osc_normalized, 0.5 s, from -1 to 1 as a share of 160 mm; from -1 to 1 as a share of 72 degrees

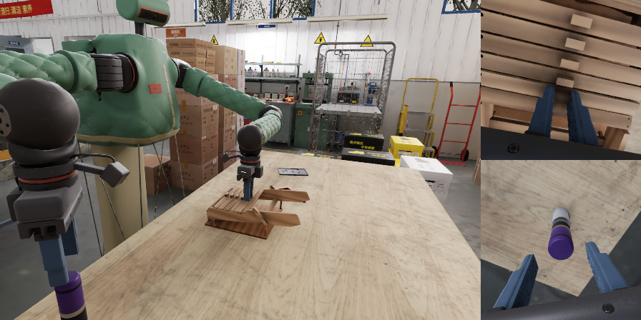R 593 -842 986, -1 0 -100, 64 -77 0, 58. L 654 -223 843, 0 0 -100, 0 100 0, 17. Camera 946 -1071 1248, -34 89 -29, 93 37 3

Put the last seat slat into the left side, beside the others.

[0.000, 0.000, 0.000, 0.000, 0.000, 0.000, -0.05, -0.003, 0.001, 0.083, 0.000, 0.000, 0.000, 1.00]
